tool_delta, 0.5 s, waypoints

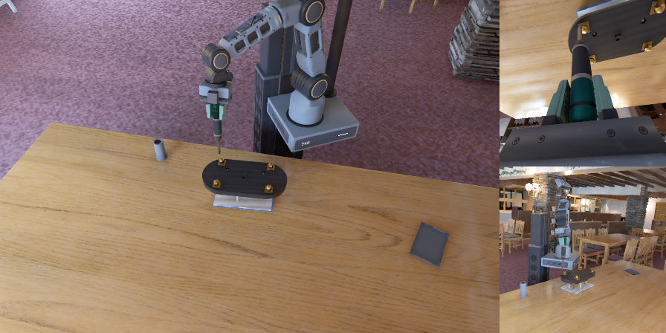R -102 761 945, -4 98 -20, 98 0 -19, 30. Base. Camera 1088, 1 73 68, 100 -1 0

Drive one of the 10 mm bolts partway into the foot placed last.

R502501508500500500470 B500500499
